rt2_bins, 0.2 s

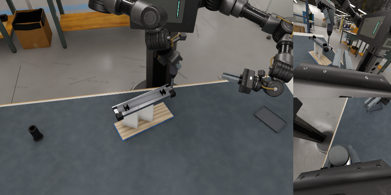R 491 77 364, -36 37 -86, 71 70 1, 37. L 465 313 290, -26 -96 0, -96 26 0, 9. Base. Camera 1267 30 1099, -62 -6 -78, -10 99 1

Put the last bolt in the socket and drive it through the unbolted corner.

0 128 128 124 128 128 128 192 128 128 128 128 128 128 233 128 128 128
